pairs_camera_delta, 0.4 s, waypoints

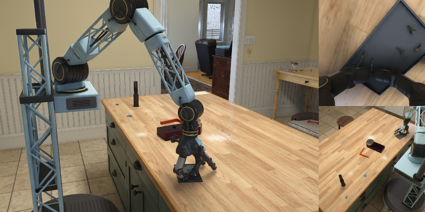R 119 286 1200, 0 96 26, 74 -17 65, 4, tips 0 -15 158, 30 124 157, 0 12 160, -30 124 157. Camera 1362, 0 -96 -26

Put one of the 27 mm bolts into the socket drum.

position x=+0 y=+0 z=+0 grip=-4 thumb thumb_x=+0 thumb_y=+3 thumb_z=+0 index index_x=+0 index_y=+0 index_z=+0 middle middle_x=+0 middle_y=-4 middle_z=+0 ring ring_x=+0 ring_y=+0 ring_z=+0
